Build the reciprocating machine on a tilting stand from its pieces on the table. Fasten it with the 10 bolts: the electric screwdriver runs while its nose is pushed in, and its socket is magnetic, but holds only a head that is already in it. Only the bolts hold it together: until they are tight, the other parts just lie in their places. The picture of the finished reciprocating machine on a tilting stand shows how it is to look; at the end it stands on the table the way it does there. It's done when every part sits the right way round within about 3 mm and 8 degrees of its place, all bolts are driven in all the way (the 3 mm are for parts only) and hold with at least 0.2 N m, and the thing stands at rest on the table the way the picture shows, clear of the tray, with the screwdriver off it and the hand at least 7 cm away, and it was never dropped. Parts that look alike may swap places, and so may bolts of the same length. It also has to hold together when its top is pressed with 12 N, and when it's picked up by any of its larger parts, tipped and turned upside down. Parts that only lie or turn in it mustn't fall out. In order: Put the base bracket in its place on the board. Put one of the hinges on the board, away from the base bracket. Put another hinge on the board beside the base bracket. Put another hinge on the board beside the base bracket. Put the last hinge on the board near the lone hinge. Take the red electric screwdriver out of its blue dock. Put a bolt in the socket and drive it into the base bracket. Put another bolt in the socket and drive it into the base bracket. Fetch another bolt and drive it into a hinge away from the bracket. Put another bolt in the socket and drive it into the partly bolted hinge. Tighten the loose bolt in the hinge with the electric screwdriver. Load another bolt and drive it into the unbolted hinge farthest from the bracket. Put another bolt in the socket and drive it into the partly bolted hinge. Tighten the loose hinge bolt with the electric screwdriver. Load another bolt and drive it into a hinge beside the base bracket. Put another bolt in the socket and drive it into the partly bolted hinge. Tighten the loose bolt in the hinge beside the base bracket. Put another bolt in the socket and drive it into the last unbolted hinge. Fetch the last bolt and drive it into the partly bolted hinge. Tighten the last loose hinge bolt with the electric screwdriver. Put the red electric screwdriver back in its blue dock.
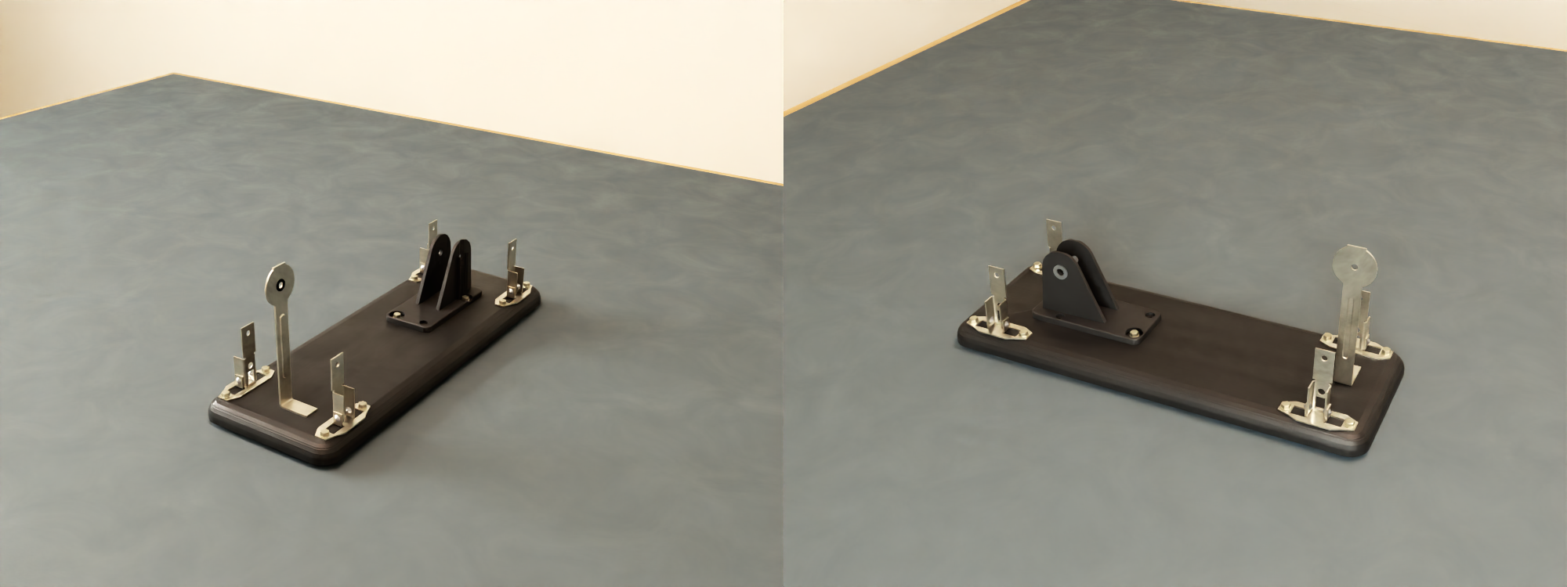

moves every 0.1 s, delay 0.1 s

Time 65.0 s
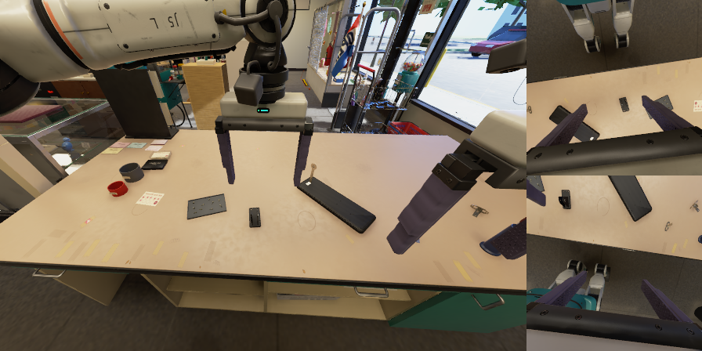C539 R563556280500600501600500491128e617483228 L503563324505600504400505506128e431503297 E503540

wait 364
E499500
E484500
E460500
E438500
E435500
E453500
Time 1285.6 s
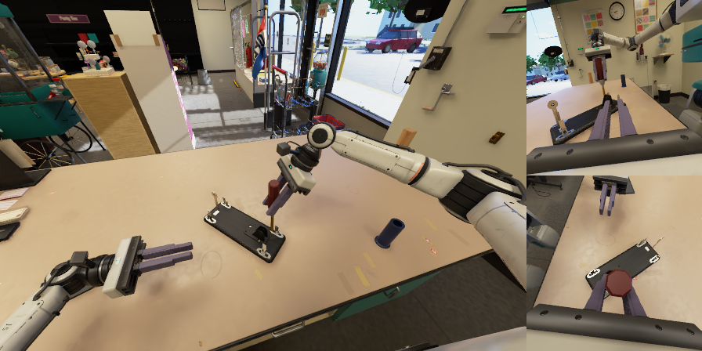C539 R505608339451586487477502597030e598556306 L454615312594510532532501405016e392593218 E486540

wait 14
R499500500
R499499500500499500500
R499498500
R500496500500499501500
R500495499500497501500e500495501
R500495499500497501500
R499496500500500500500
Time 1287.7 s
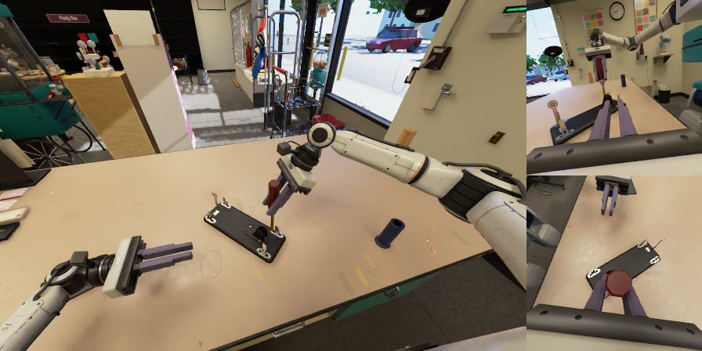C539 R505607339451586485474502597030e598555306 L454615312594510532532501405016e392593218 E486540

R500499501500503500500
R500499500500505500500
R501499500500505500500
R501498500500500500500
R500497500500497500500
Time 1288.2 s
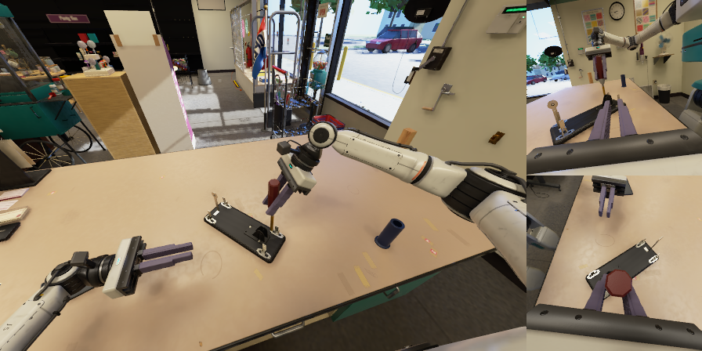C539 R504607339451586488479502598030e599555305 L454615312594510532532501405016e392593218 E486540

R500496500500497500500
R500495499
hold
hold
hold
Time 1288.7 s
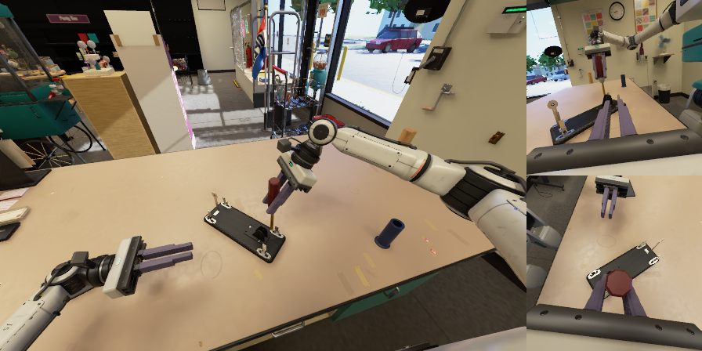C539 R504605339451586486475502597030e598554306 L454615312594510532532501405016e392593218 E486540

hold
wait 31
R501493500
R501479501
R505469501500502499500
R514467500500506498500
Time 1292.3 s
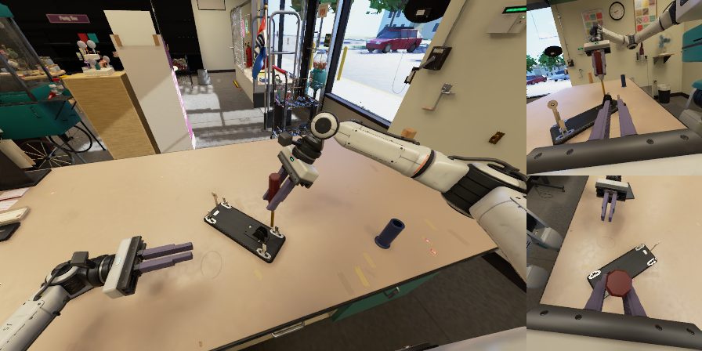C539 R505599339451586486476502597030e598553306 L454615312594510532532501405016e392593218 E486540

R527473499500511498500
R540482498499515497500
R547489497499518497500
R547491498500519497500
R547491498500518497500e532486469
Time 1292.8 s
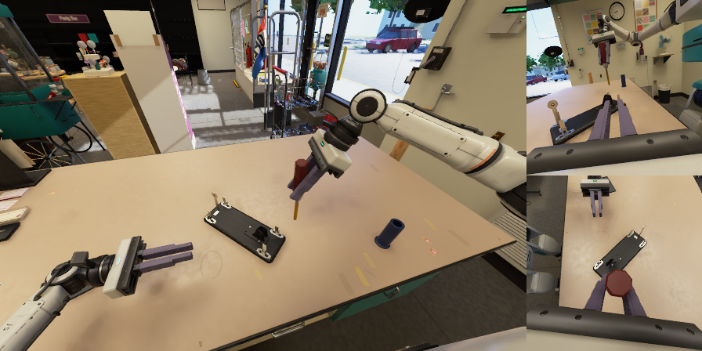C539 R524589339453588499503503600030e612546298 L454615312594510532532501405016e392593218 E486540

R549491497499518497500 Le502503499
R551492497499519498500
R551492498500519498500
R550490498501519499500
R551490498501519500500
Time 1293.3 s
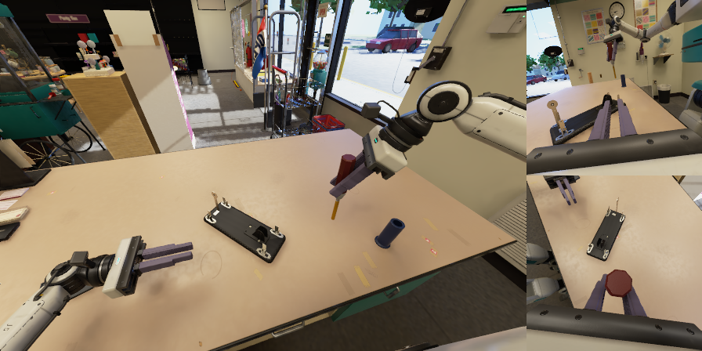C539 R552584338459590516539501592030e629540278 L454615312594510531531501405016e392594218 E486540

R551491498501519500500
R551491499501519500500
R550491499501519501500e509491460
R549491499501519502500
R548490499502518502500
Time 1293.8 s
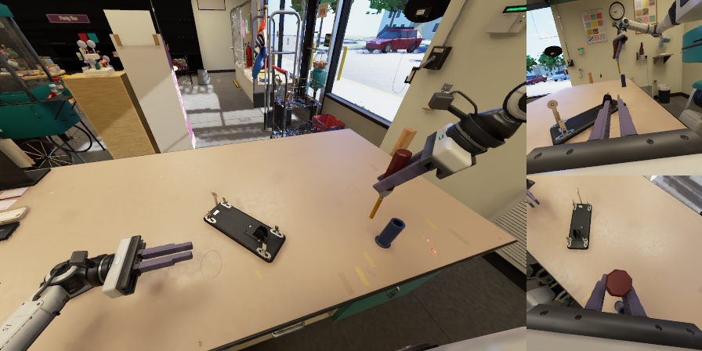C539 R580578337467589532570501571030e638532253 L454614312594510532532501405016e392593218 E486540

R545490497502517502500e502494466
R539493497502515502500
R532499499502512501500
R521505500501508501500
R508509499
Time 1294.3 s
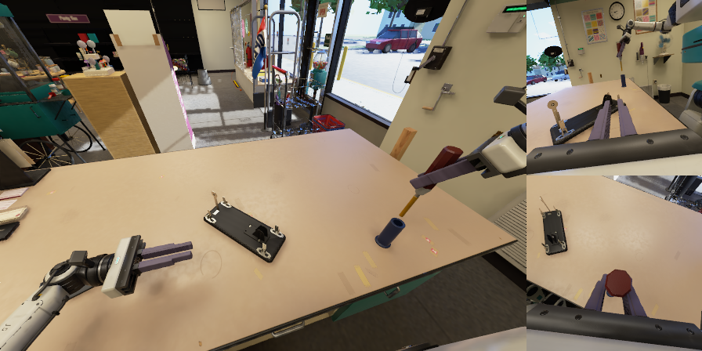C539 R602576336474586544587502549030e638529236 L454614312594510532532501405016e392593218 E486540

R501508499
hold
R500500499
hold
hold
hold
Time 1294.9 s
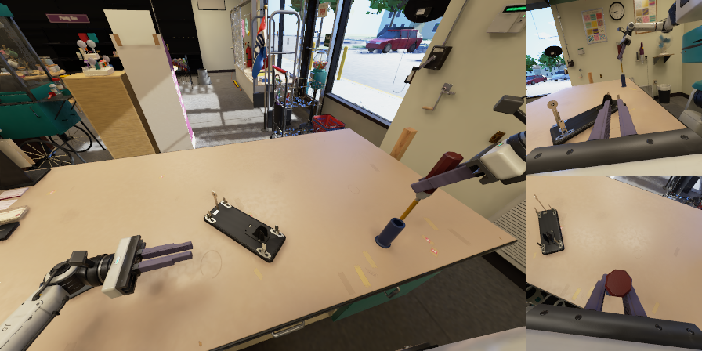C539 R603579336474586544588502548030e638528234 L454614312594510532532501405016e392593218 E486540

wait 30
R500500500
R500505501
R500511501
R499513500
R499513499
R500518499
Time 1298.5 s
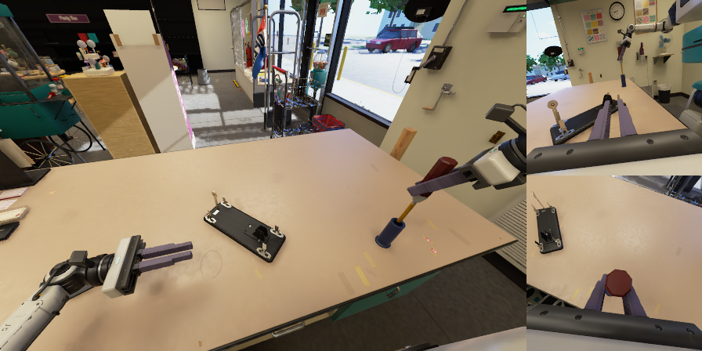C539 R603582336474586544588502548030e638528234 L454614312594510532532501405016e392593218 E486540

R501524500
R500531500
R500534500
R500533499
R500530499e501504504
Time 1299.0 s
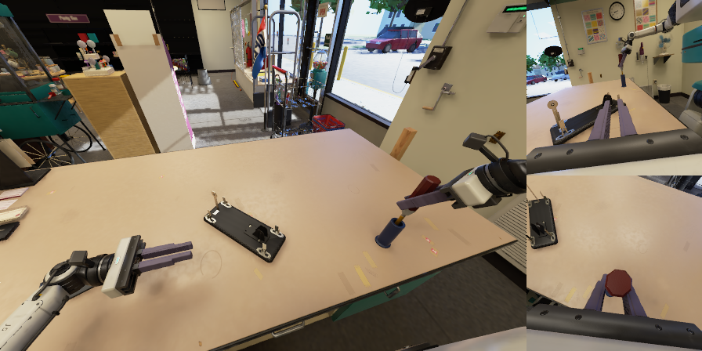C539 R603598336474586544588502548030e638528235 L454614312594510532532501405016e392593218 E486540

R500522499
R500513499
R500508498
R500505499
R500503500
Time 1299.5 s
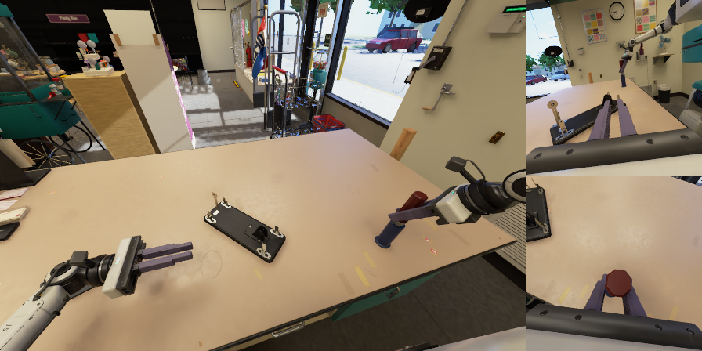C539 R603610336474586544588502548030e639529237 L454615312594510531532501405016e392594218 E486540

hold
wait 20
R499502500500500500526
hold
hold
hold
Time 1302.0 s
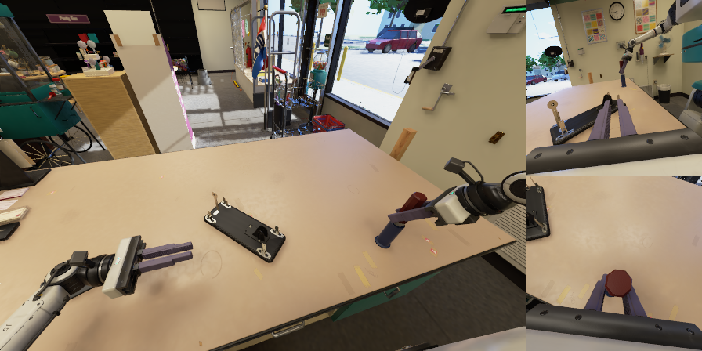C539 R603611336474586544588502548041e639529237 L454615312594510532532501405016e392594218 E486540

hold
hold
R501496498
R504486493
R506476488
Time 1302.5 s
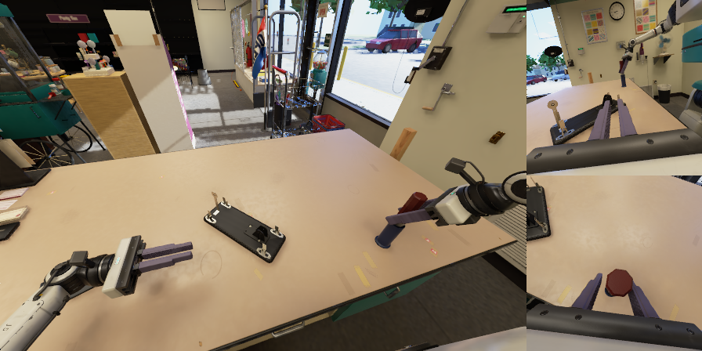C539 R603610335474586544588502548056e639529237 L454615312594510532532501405016e392594218 E486540

R508471485
R509468485
R509467484
R509470484
R507475487e497502484
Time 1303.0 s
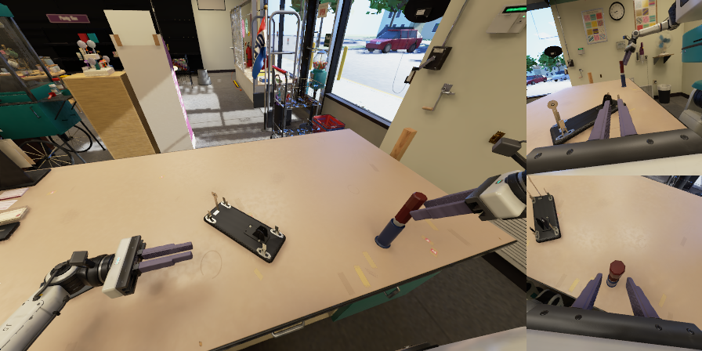C539 R608593327475586544588501548056e637526225 L454615312594510532532501405016e392594218 E486540

R506481490
R505487493
R503492496
hold
hold
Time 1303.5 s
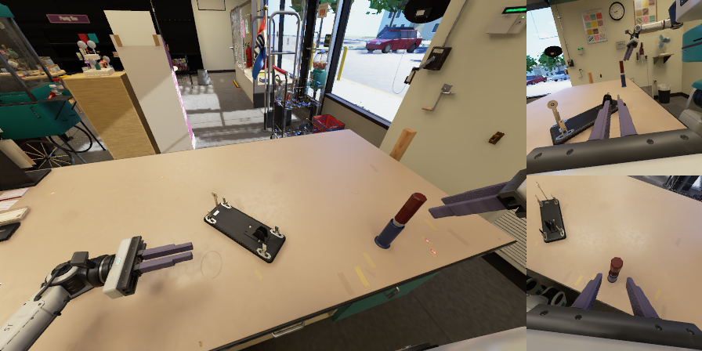C539 R610585323474586544588502548056e635527219 L454615312594510531532501405016e392594218 E486540

R500500500
hold
hold
hold
hold
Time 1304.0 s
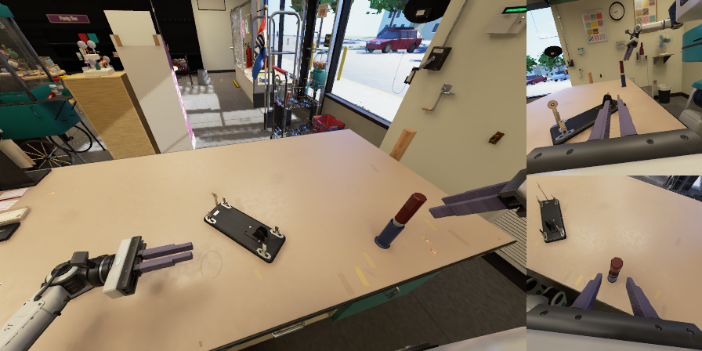C539 R610585323474586544588502548056e635527219 L454615312594510532532501405016e392594218 E486540

hold
hold
hold
hold
hold
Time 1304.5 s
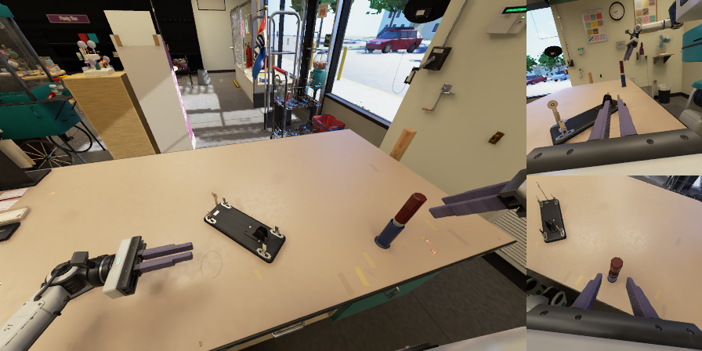C539 R610585323474586544588502548056e635527219 L454615312594510532532501405016e392594218 E486540

done
